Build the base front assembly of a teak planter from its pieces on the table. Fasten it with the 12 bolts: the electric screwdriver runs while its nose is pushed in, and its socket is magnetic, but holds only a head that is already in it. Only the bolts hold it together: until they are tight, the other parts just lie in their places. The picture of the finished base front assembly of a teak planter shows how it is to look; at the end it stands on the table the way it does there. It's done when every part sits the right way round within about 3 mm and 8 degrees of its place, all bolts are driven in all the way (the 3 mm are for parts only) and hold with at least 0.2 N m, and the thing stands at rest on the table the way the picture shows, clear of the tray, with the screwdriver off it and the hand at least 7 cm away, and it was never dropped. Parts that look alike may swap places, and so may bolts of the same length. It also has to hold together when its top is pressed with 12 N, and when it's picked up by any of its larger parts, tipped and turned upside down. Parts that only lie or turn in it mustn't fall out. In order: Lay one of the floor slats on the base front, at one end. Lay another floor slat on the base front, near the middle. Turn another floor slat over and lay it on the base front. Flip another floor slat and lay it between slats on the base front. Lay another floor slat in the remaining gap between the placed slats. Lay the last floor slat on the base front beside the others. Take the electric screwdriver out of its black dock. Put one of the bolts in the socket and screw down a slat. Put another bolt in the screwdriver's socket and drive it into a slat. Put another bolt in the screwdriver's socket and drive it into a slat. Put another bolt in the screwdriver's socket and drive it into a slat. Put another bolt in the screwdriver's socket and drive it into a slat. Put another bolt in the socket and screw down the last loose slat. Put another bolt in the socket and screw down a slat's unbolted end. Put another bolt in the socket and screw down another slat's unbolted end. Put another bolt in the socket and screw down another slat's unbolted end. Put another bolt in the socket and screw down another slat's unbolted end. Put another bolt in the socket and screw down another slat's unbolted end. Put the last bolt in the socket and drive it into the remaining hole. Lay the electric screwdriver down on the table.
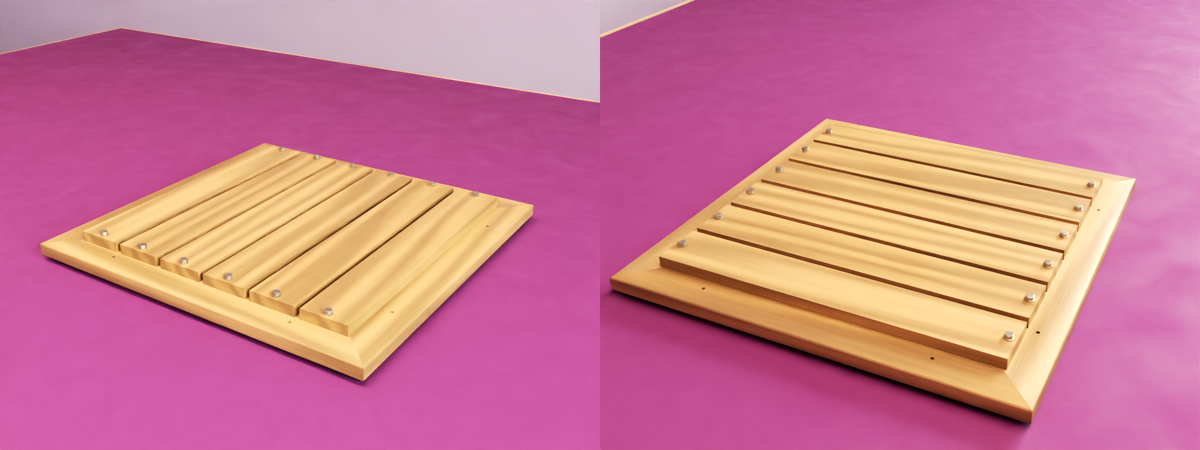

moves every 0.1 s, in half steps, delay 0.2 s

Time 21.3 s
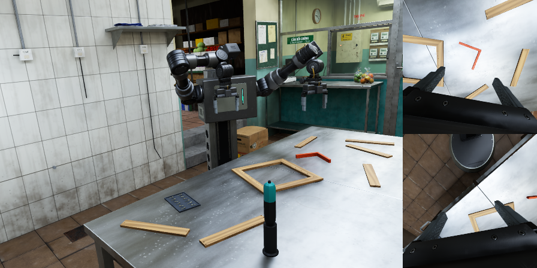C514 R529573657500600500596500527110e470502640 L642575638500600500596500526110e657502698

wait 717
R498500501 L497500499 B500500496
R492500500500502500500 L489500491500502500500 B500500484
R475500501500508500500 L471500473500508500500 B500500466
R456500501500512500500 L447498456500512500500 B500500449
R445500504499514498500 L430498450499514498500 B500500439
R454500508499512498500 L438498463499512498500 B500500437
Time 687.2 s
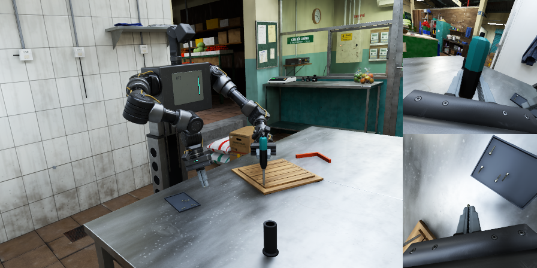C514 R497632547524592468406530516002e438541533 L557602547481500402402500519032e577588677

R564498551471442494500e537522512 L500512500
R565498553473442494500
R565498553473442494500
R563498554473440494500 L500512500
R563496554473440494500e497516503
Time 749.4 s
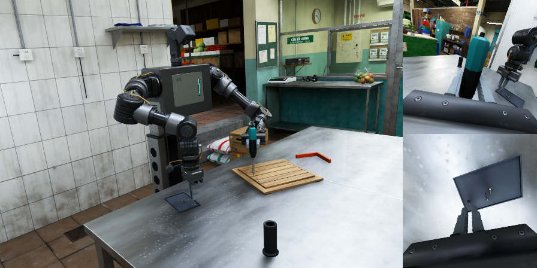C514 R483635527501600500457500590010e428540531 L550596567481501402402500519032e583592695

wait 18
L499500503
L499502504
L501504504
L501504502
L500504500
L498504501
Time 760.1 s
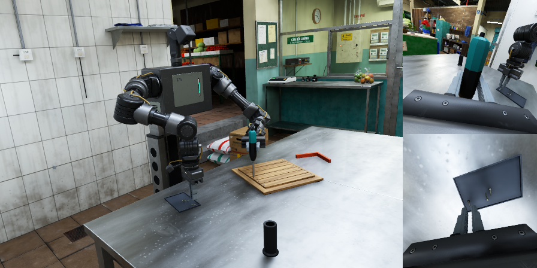C514 R483635527501600500457500590010e428540531 L550600566481501402402500519032e581595695

hold
hold
hold
hold
hold
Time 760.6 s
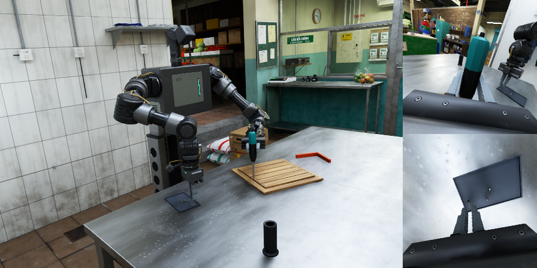C514 R483635527501600500457500590010e428540531 L549601567481501402402500519032e580595695

hold
hold
R499508498500498500503 L500510500
R494522495500494500500 L500512500
R492530496
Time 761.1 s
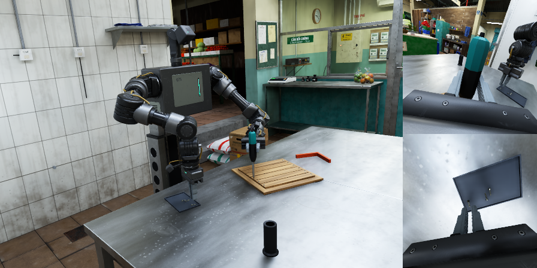C514 R483635527501600500456500590010e428540531 L549601567481501402402500519032e580595695

R495528497500496500500
R499518498
R500510500
R499502504 L499512498
R498500507
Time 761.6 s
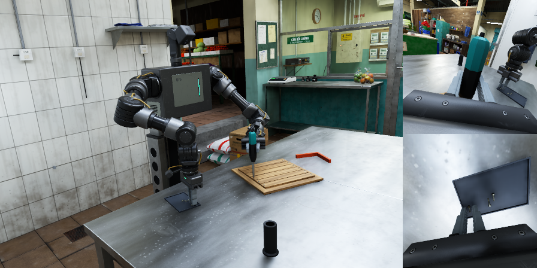C514 R482641527501600500453500589013e428543532 L549601567481501402402500519032e580595695

R497500509
R496502508
R498502507
R500500506 L500512500
R499500504
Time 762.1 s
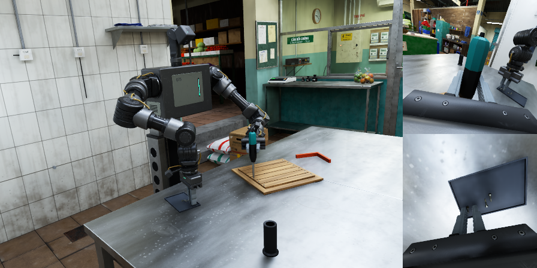C514 R481641529501600500454501589013e427543532 L550602567481501402402500519032e580595695

hold
R504500499
R513500494
R515500493
R509502495
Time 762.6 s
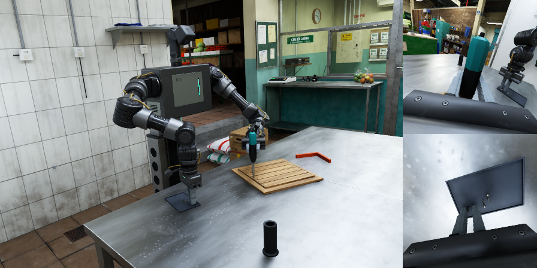C514 R481641529501600500454501589013e427543532 L550602567481500402402500519032e580595695

R503506497 L499512498
R499510498e506498500 L497512499
R500510500
hold
hold
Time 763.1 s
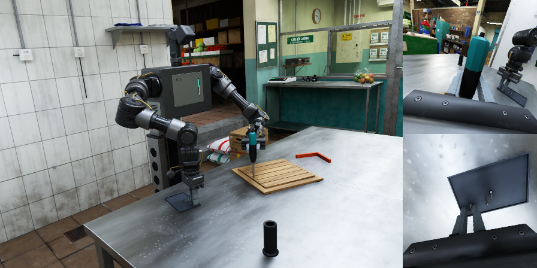C514 R482642529501600500453500589013e429543532 L549602567481500402402500519032e580595696

R499502498 L499512498
hold
R499502498500500500496
hold
R501502497500500500497
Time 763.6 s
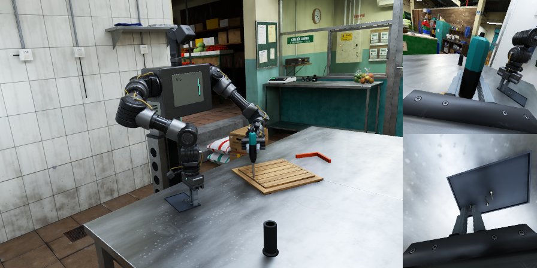C514 R483642529501600500453501589013e429543532 L550602567481500402402500519032e580595695

L497512499
R501502497500500500497
L499512498
L499512498
R500502500500500500505
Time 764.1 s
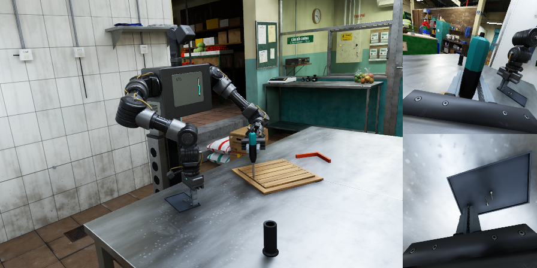C514 R483642529501600500454501589002e429543532 L549602567481500402402500519032e580595695

L499514498
hold
hold
hold
hold
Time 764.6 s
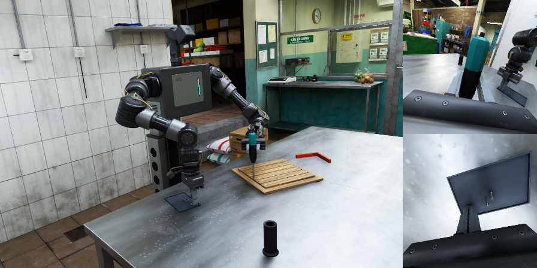C514 R483642529501600500453501589002e429543532 L550602567481500402402500519032e580595695

hold
hold
R501502497
R501496497
R501482497
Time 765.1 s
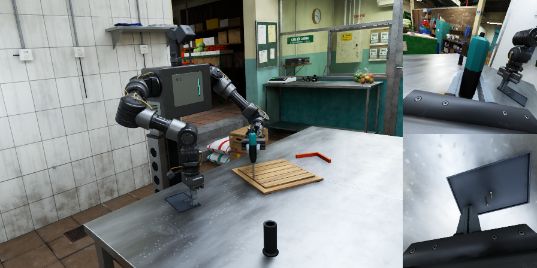C514 R483642529501600500454501589002e429543532 L550602567481500402402500519032e580596695

R502464499500498500500
R507452502502492499500
R516454505503482497500
R530472508504468492500
R540490509503456489500 L497512499
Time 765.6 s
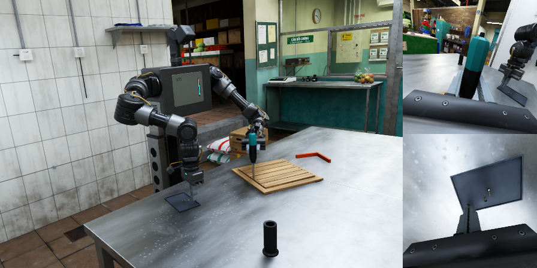C514 R483636529501600500452501587002e428540531 L550603567481501402402500519032e580596695

R548498512504446486500 L497514499
R551500516506440486500
R553500517505438484500
R555500516505438482500e526494502
R555500515502438480500 Le494508502
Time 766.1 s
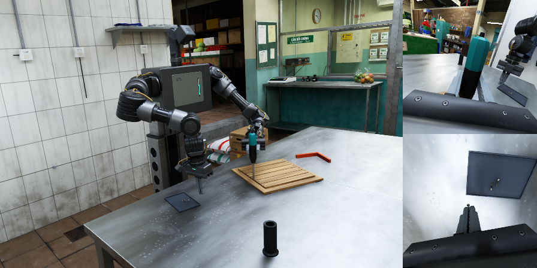C514 R494631532511599507418505557002e432538531 L550603567482500402402500518032e579596696

R553500515500440481500 L499512498
R551500516500440481500
R555496515499438477500
R555498515497438476500
R553500515495442476500
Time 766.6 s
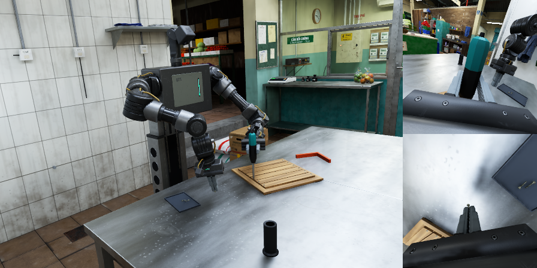C514 R508631537521596517402520507002e439538532 L549603567481500402402500519032e579596696

R555498515494442475500
R553498515494442475500e530496508
R552498513494442473500
R552498513491444471500
R553500515491444469500
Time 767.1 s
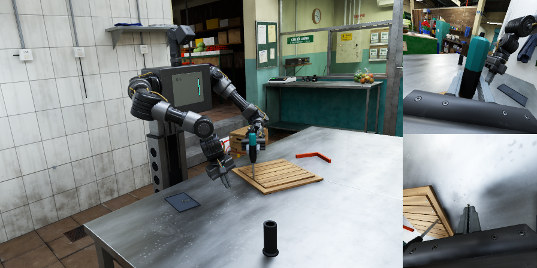C514 R522630541530592526419539456002e447537534 L550603567481500402402500519032e579596696

R553498517490446468500
R553498515488446468500
R553498517486446467500
R553498515486448467500
R553500515485450465500
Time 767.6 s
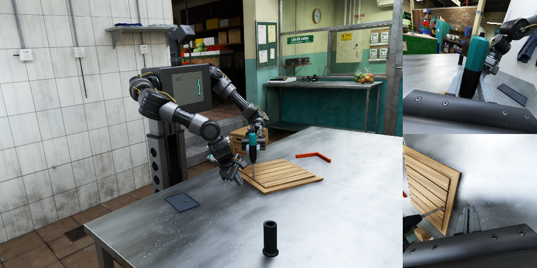C514 R535630545539585535463549421002e454539537 L550603567481500402402500519032e579596696

R552498513484450463500
R552498513482450464500
R555498515482452462500
R553498515482454462500
R553498515479454460500
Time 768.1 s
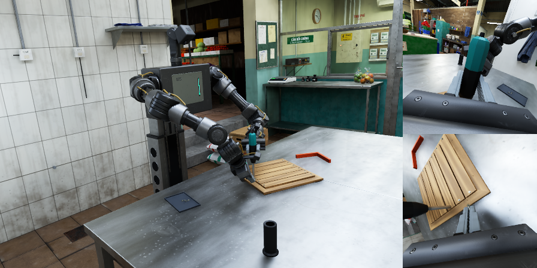C514 R549629549547577543517540410002e463542541 L550603567481500402402500519032e579596696

R552496513479456460500
R550498512482460462500
R543500510484464467500
R532508509488472474500
R523516507492480481500
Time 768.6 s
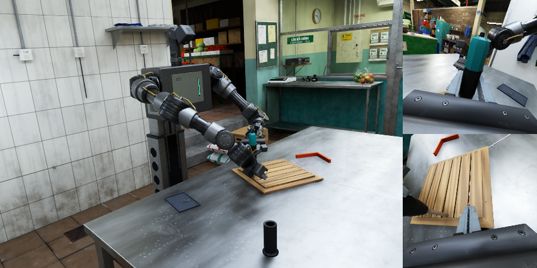C514 R562628553554567551560511421002e472548547 L550603567481500402402500519032e579596696

R511530503496490489500
R504536501
R500532500
R502520499
R499512498
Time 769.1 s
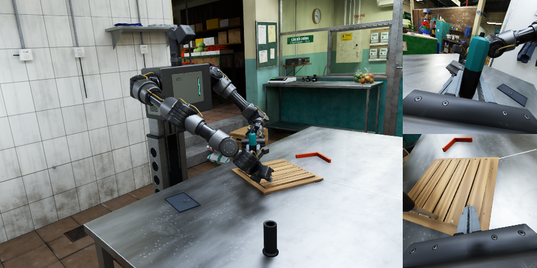C514 R566633555555564554570500429002e477556553 L550603567481500402402500519032e579596696

hold
R499506498
L499514498
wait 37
L499510498
L499502498
L499496498
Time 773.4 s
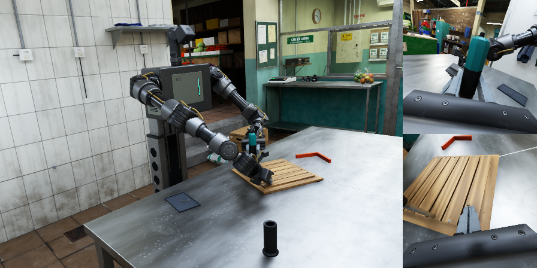C514 R566635555555563554570499429002e477557553 L549603567481500402402501519032e579596696

L499492498
L499488498
L500480500
R499498498 L500472500
R497484499 L500476500
